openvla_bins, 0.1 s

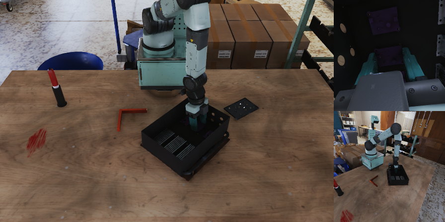R 140 58 1189, 13 80 58, -68 50 -53, 52. Camera 897, 0 -74 -67

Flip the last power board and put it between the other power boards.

127 129 129 128 129 129 137
